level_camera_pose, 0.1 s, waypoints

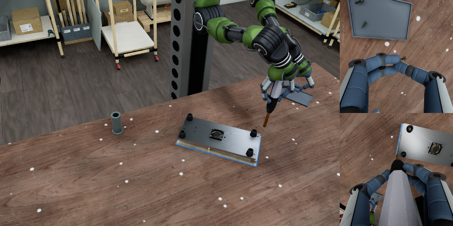R 381 676 819, 2 100 0, -100 2 5, 19, tips 0 -17 145, 12 20 146, -12 18 146. L 594 831 1058, 26 96 -6, 78 -24 -57, 0, tips 0 4 128, 12 -3 130, -12 -4 130. Base. Camera 1683, 1 68 73, 100 -2 0
R595669455502600500400502505019t500500500i500500500m500500500 L648708515526596494578476443000t500500500i500500500m500500500 B500500500

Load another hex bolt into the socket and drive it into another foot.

R606658453502600499400502507004t500528486i500474488m500477490 L645700505551584479559449437000t500499500i500501499m500502499 B500499500
